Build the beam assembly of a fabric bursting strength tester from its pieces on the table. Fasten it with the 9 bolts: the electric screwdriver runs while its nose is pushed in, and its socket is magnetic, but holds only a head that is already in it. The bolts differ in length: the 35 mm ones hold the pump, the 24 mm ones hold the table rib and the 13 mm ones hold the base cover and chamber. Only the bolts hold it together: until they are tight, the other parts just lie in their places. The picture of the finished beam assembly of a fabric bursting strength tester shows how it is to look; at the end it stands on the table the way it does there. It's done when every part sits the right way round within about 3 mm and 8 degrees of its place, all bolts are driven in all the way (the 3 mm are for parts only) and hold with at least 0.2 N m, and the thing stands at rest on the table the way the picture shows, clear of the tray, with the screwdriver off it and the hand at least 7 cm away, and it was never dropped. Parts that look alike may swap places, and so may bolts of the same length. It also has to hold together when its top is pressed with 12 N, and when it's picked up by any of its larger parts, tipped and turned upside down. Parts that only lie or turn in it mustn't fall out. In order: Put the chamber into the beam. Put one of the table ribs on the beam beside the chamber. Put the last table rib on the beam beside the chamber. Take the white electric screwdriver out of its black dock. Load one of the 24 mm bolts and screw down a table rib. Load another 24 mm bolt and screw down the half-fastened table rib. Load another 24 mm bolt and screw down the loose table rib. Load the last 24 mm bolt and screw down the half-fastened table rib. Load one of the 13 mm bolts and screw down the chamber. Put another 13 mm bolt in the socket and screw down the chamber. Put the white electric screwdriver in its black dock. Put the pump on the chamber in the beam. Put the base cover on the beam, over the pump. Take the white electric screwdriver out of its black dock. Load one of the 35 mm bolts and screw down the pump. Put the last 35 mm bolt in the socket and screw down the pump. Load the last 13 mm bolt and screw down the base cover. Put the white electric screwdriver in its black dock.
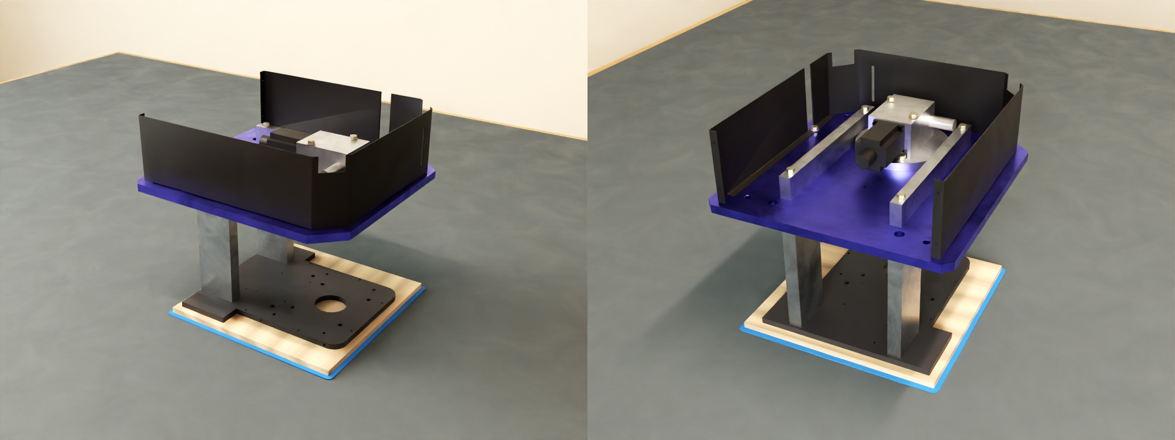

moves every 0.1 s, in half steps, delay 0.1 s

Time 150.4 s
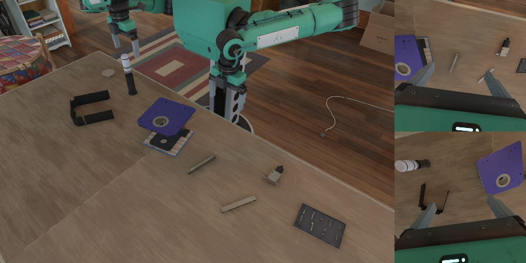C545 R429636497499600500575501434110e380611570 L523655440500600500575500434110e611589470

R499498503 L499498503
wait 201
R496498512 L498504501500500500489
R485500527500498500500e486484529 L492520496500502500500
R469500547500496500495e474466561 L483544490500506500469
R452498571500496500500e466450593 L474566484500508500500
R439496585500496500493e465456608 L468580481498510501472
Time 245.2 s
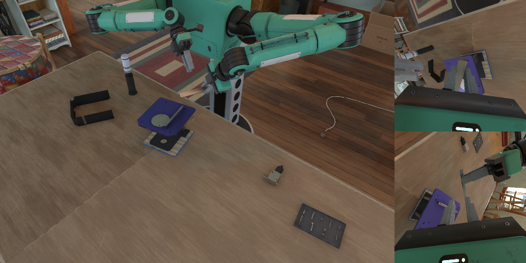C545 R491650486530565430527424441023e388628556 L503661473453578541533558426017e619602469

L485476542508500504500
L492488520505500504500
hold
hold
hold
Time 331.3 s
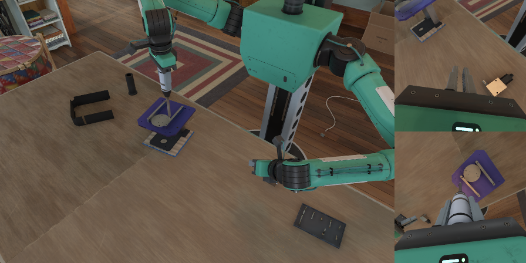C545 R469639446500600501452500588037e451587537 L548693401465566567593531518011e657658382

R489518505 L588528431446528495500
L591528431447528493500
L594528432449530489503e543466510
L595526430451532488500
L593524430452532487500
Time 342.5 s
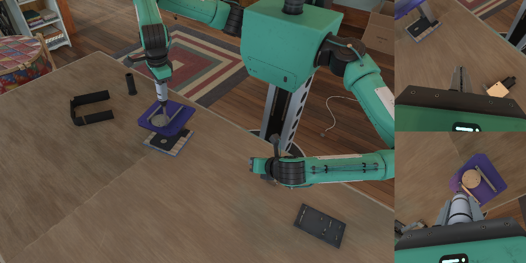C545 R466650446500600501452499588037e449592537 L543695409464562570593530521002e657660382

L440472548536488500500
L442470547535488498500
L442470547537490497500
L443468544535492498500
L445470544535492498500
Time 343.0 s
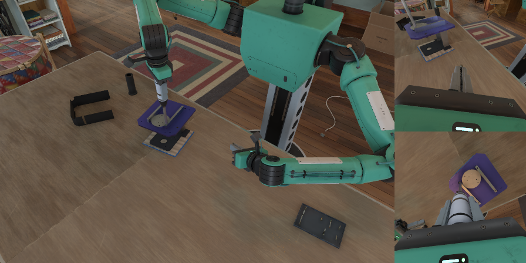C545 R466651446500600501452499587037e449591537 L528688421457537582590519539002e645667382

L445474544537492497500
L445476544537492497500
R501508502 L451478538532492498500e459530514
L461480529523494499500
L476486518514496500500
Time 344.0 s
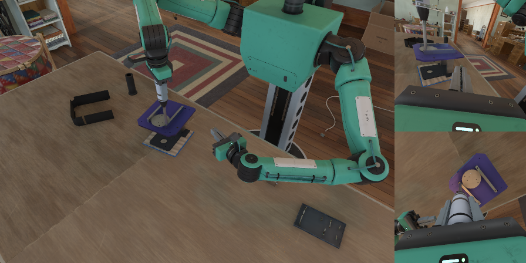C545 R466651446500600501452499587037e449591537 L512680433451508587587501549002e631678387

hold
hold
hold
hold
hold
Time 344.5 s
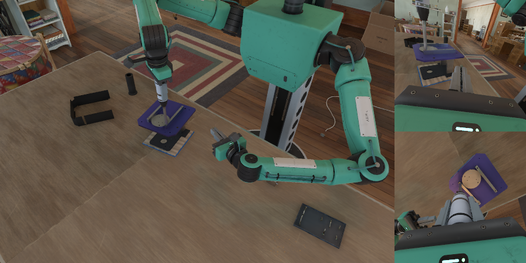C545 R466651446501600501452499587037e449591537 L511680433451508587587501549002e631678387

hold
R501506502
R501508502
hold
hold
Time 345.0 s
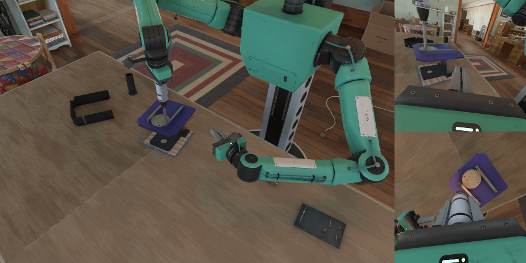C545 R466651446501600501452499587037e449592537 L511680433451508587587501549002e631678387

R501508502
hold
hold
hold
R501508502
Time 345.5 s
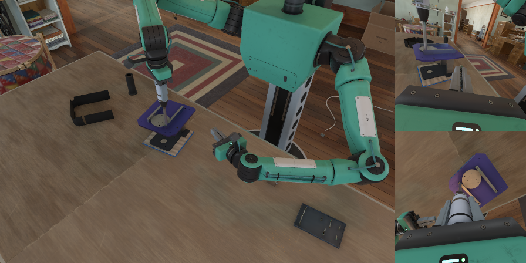C545 R466651446501600501452499587037e449592537 L512680433451508587587501549002e631678387

hold
R501508502
hold
R501508502
hold
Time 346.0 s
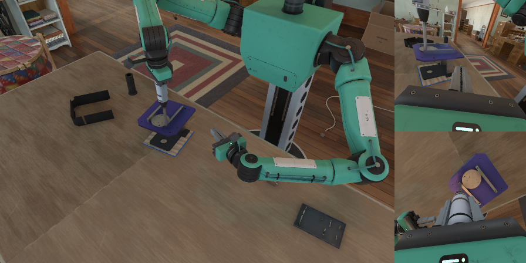C545 R466652446501600501452499587037e449592537 L512680433451508587587501549002e631678387

R501508502
hold
hold
R501508502
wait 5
Re468594488
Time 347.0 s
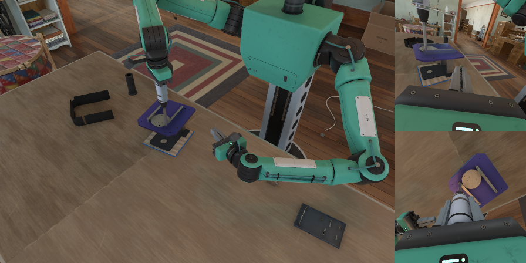C545 R466652446501600501452499587037e449592537 L512680433451508587587501549002e631678387

hold
R498512501
hold
hold
hold
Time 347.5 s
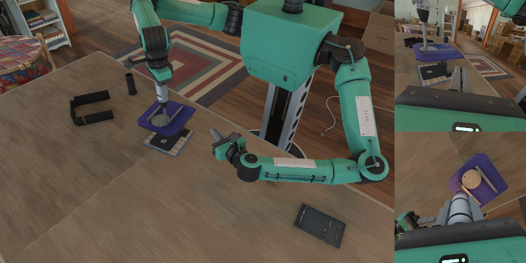C545 R466652446500600501452499588037e445603536 L511680433451508587587501549002e631678387

hold
hold
R501508502
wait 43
R503492501
R507470500
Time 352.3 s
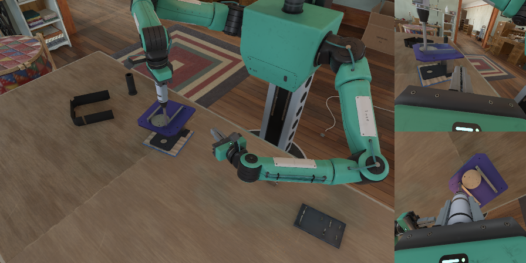C545 R466652446500600501452499588037e445603536 L511680433451508587587501549002e631678387

R524456496
R543446492
R568454486
R588468477
R601476470e531472443
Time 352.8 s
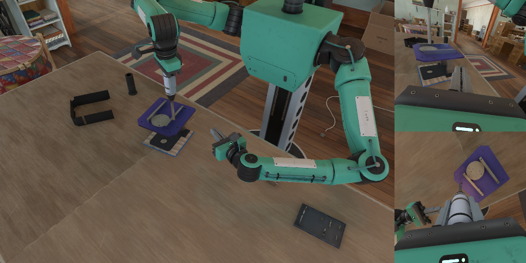C545 R477642444501600501452500588037e447598532 L511680433451508587587501549002e631678387

R602476469
R604474471 L503498501
R605476473
R591482474
R575488478
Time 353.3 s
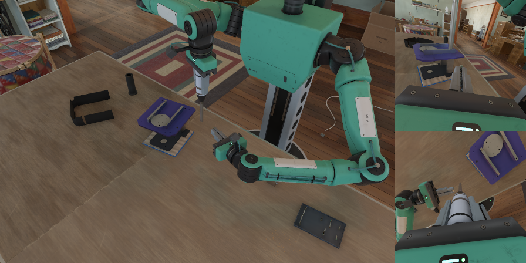C545 R504637435500600501452499588037e457591517 L512680433451508587587501549002e632679387

R549502486
R524518496498500501500
R506516501
R499506503
hold
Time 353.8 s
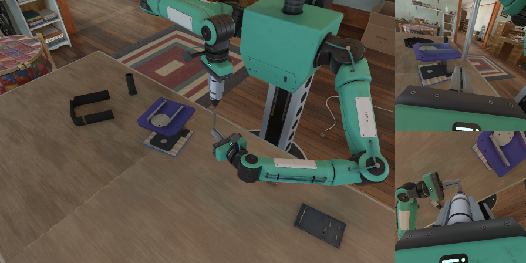C545 R512639432500600500452499588037e461590509 L512680432451508587587501549002e632679387

hold
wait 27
R501498504
R499504503
R499506503
R501504502
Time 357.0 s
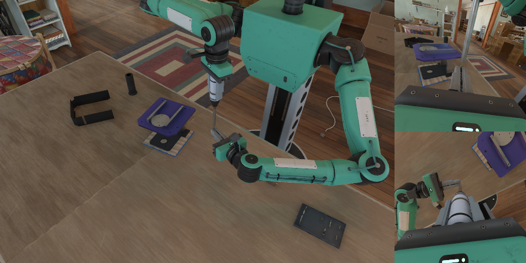C545 R512640432500600500452500588037e461590509 L512680433451508587587501549002e632679387

R501502502
R501502502
R499504503
R499504503
R499504503
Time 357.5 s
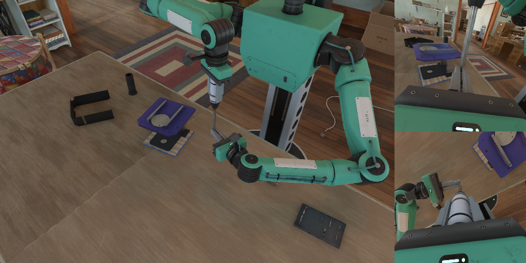C545 R512642432500600500452500588037e461591509 L512681432451508587587501549002e632679387

R499506503
R502508503
R502510503
hold
R499506503 L499492503
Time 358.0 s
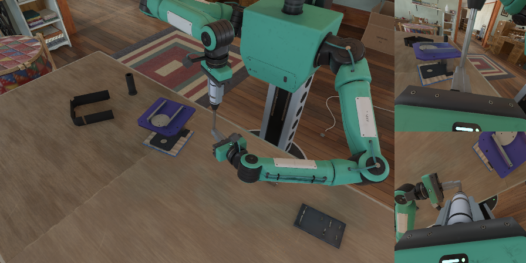C545 R512643432500600501452499588037e461591509 L512681432451509587587500549000e632678387

hold
hold
R501502502
R501496502
R501494502
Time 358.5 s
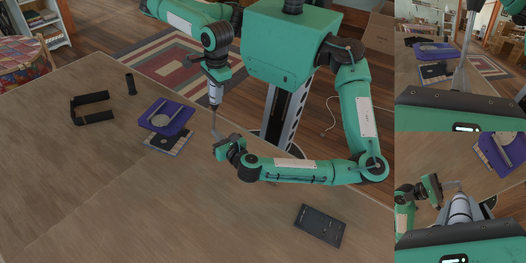C545 R512643432500600501452499588037e460592509 L512681432451509587587501549000e631678386

hold
R501496502
hold
hold
hold
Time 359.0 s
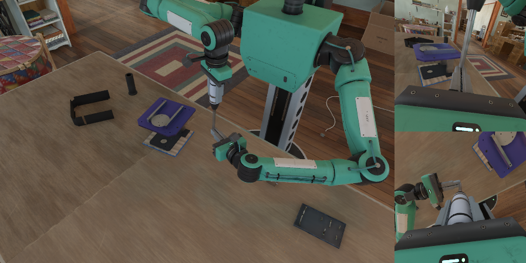C545 R512642432500600501452499588037e461591509 L512680432451508587587501549002e631678387

hold
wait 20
L499498503500500500514
L499498503500500500510
hold
L502500503
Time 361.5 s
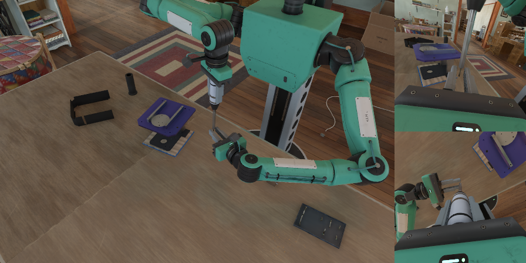C545 R512643431500600500452500588037e461591509 L511680433451508587587501549016e631679387

R501496504
L501498502
R497496507 L503498498
R489496520 L512496482497500499500
R476496536 L526496463493502500500
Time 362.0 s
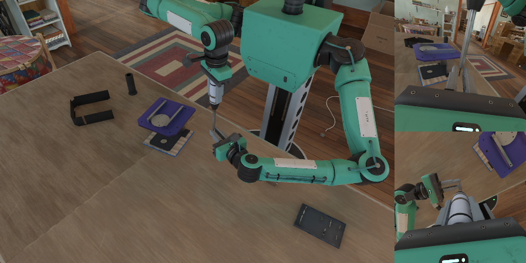C545 R512643432500600500452500588037e460591509 L512680432451508587587501549012e632679387

R459492554e468500556 L548504450479504502500
R447490568 L570514443468506502500
R442490578 L584520438458508502500
R441494581 L590524434451510502503
R441492581 L590526434449512503500e564446488
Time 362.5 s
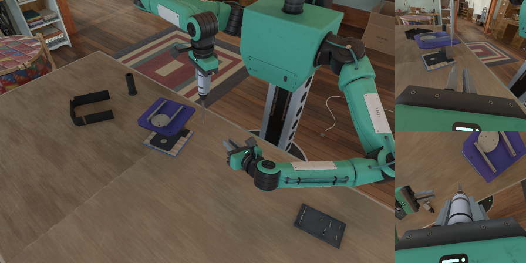C545 R501642446500600500452500588037e452592525 L526683419454526585589512544012e644670384

R440490579 L589526432451514502496
R440490579499500498500e476516593 L590526429450516500500
R443492577 L592526425450516500496
R451496567 L596528428451518499500
R464500551 L597530429453520495500
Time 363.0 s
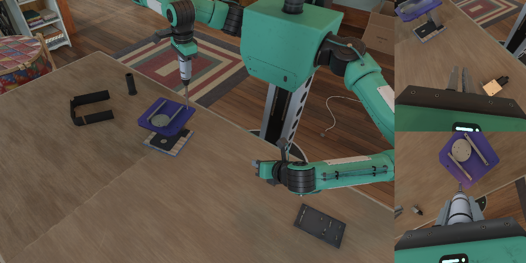C545 R485641466501600499452501588037e445597550 L550690400463561570593529524009e661657383

R479508529 L595530430453522495500
R491516511 L595532433454524493500
R498512504 L592532433454524493500
L589530432456526491500
L589526435458526488500
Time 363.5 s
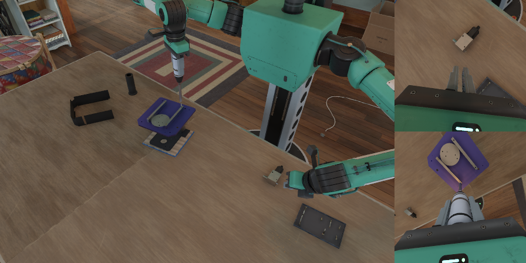C545 R480644473501600500452500587037e443601558 L575699381477587544595529492009e676649386

L588524433458526488500e536474514
R501496502 L590520429459528486500
Re501494497 L585516430461528485500
L572514442467522486500
L552518455474516491500
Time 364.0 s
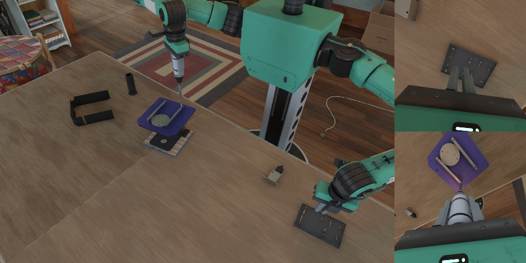C545 R480643473501600500452501588037e443601558 L598705362495599512592510461009e687643391

L528526474485510496500
L511528488493504497500
L502518499
hold
hold
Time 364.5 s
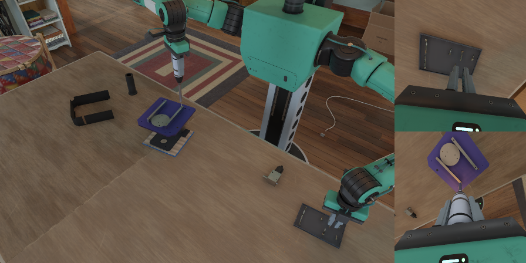C545 R480644473501600500452501588037e443600558 L605711355500600500588500453009e689642393

hold
hold
L501498502
hold
hold
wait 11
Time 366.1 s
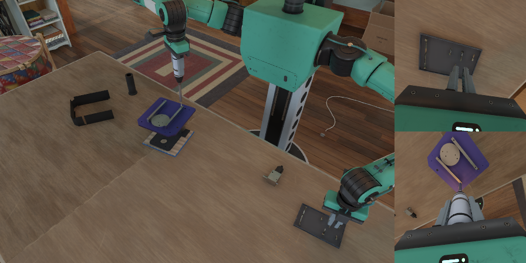C545 R480643473501600500452501588037e443600558 L605711355500600500588500453009e689642393

hold
hold
hold
hold
hold
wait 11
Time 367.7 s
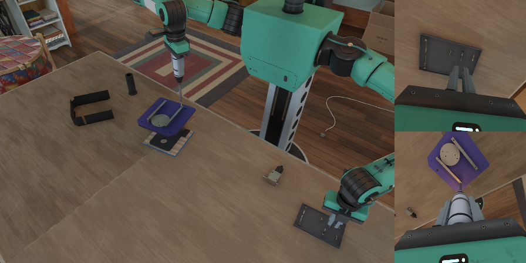C545 R480643473501600500452501588037e443600558 L605711355500600500588500453009e689642393

hold
hold
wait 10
L502502506
R501500504 L508512519
R501502504 L512524525
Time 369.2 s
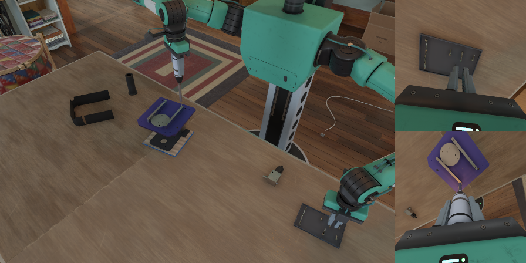C545 R480644473501600500452501588037e443600558 L605712356500600500588500453009e689642393

R502502503 L511530519498498501500
R503500501 L507530510
R500500500 L503524505
L502516503
R499500503 L501510502
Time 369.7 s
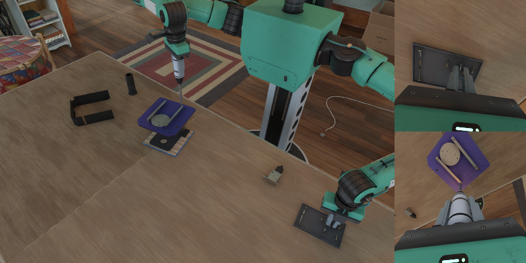C545 R480645473501600500452501588037e443601558 L607720359500600500589500454009e691643395

R501500502 L501506502
L501506502
L501504502500500500503
R501498502 L501502502500500500503
L501502502500500500495
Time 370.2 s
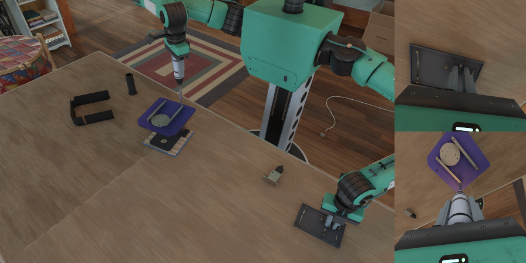C545 R480645473501600500452501588037e443601558 L608721359500600500589500454012e691643395

R499498503
R499498503 L499502503500500500495
R498498501
R500498500
R501498502
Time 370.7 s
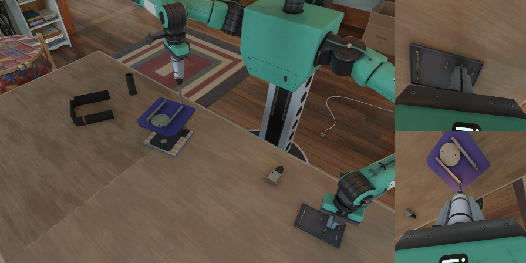C545 R480646473501600500452501588037e443601558 L608721359500600500589500454002e691643394

R502498503
hold
hold
hold
hold
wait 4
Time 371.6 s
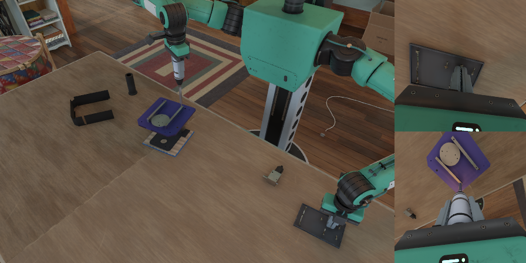C545 R480646473501600500452501588037e443602558 L608721359500600500589500454002e691643394

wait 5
L499500503
R501502502 L498484504
R501510502 L493464504503500501500
R502514503 L476452518509494503500
R501514504 L457454536516488506500
R499512503 L439462549524484508500
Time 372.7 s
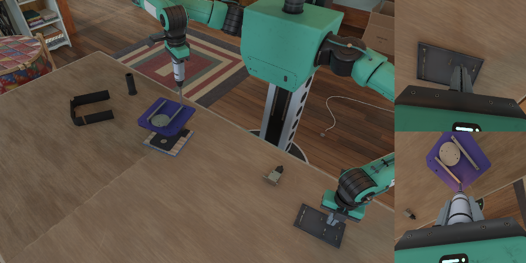C545 R480648473501600500452500588037e443602558 L605716361499600503590502456002e691643394

R501508502 L431470554529480511500
R501508502 L425472561532478512500
R501508502 L425472563532478512500
R499508503 L422472563533480509500
L423474562533480509500e458518480
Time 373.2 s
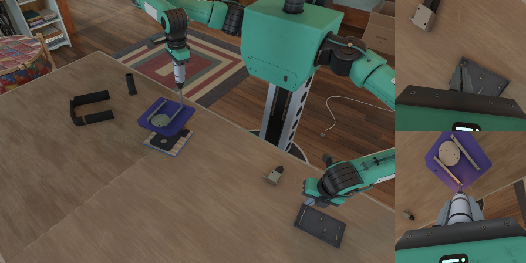C545 R480650473501600500452500588037e442603558 L587707375487596527595520475002e682647389

L425476561533480509500
L428476561534480508500
L428474558535482505500
L427472557535482505500
L426470555535482505500
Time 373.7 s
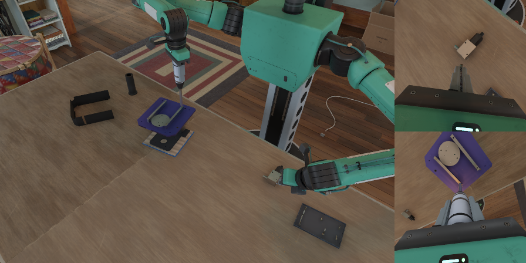C545 R480650473501600500452500588037e442604558 L568701391474582551595530500002e672652385

L426470558537482504500e453524488
L424472559536484502500
L421472561537486501500
L423470562537486501500
R501506502 L427472559537488501500
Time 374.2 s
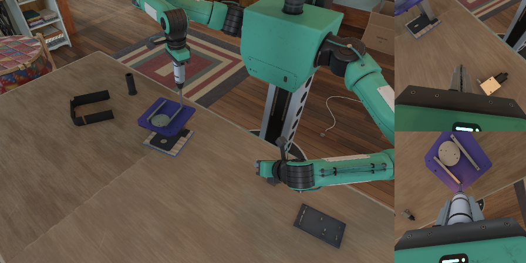C545 R480650473501600500452501588037e442604558 L547694406464561570593528524002e659660383

L427472559537490501500
L426470558539490500500e439534503
L424468556539490497500
R499506503 L428470554538492499500
L429472553538492499500
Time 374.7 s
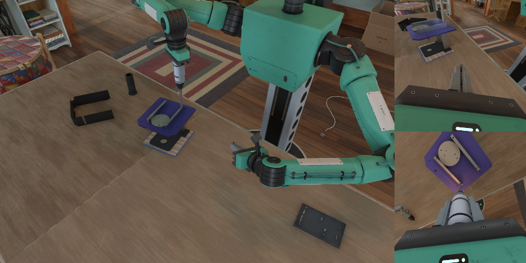C545 R480651473501600500452500588037e442604558 L527686421456534583590515541002e644669383

L433472550538492499500
R501506502 L448478540530494499500
L465484531522494500500
R503506501 L482490517
L495494506503498501500
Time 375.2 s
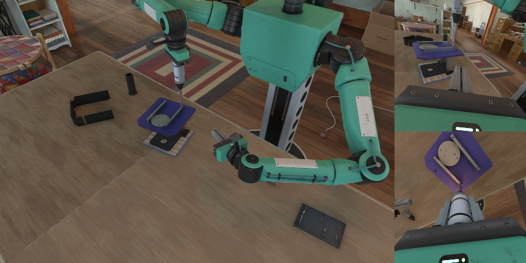C545 R480651473501600500452501588037e442604558 L512681432452510587588501548002e631679387

L501498502
hold
hold
hold
hold
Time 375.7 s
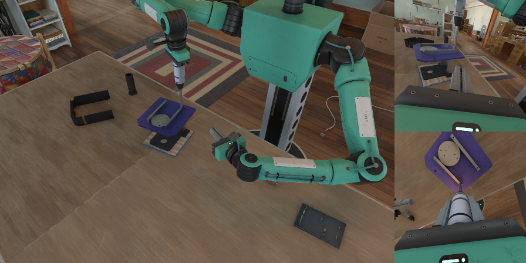C545 R480651473501600500452501588037e442604558 L511680433451508587587501549002e631680387

hold
R500504500
hold
hold
hold
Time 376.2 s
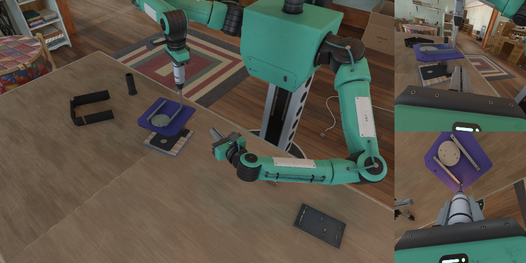C545 R480651473501600500452501588037e442604558 L511680433451508587587501549002e631680387

hold
R501506502
hold
hold
R501506502
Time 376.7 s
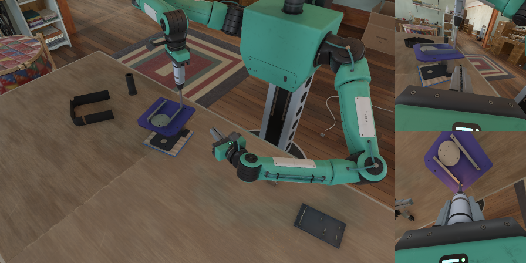C545 R480651473501600500452501588037e442604558 L511680433451508587587501549002e631680387

hold
hold
R501506502
hold
R501506502
